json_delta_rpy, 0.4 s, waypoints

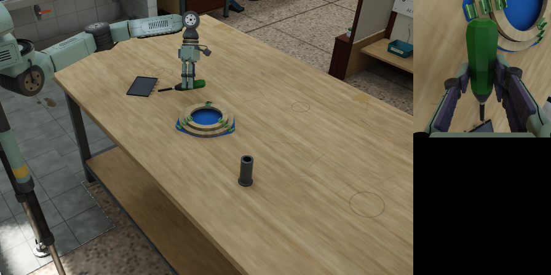R 801 -160 70, -32 -34 -89, -79 -42 45, 33. Base. Camera -43 -1311 927, 49 61 -62, 78 -63 0

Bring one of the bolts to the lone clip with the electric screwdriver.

{"arm": {"position": {"x": -4.5, "y": -0.7, "z": -4.7}, "rotation": {"roll": -1.4, "pitch": 0.8, "yaw": 1.0}, "grip": 0.16}}
